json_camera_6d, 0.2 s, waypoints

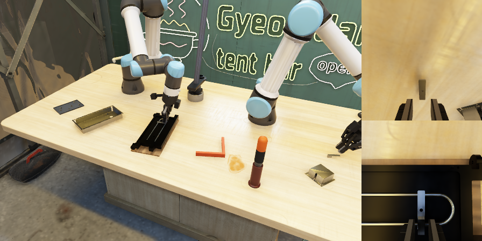R -75 -15 1392, -20 79 58, 28 -52 81, 17. L 708 115 1203, -50 70 51, -10 54 -83, 22. Camera 811, 0 -84 -54
{"right": {"position": [-0.075, -0.015, 1.392], "rotation": [-0.940, -0.321, 0.119, 0.280, -0.519, 0.808], "gripper": 0.017}, "left": {"position": [0.708, 0.115, 1.203], "rotation": [0.861, 0.466, 0.204, -0.095, 0.542, -0.835], "gripper": 0.022}}

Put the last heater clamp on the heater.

{"right": {"position": [-0.076, -0.035, 1.378], "rotation": [-0.940, -0.321, 0.119, 0.280, -0.518, 0.808], "gripper": 0.017}, "left": {"position": [0.710, 0.140, 1.219], "rotation": [0.861, 0.465, 0.204, -0.095, 0.542, -0.835], "gripper": 0.022}}
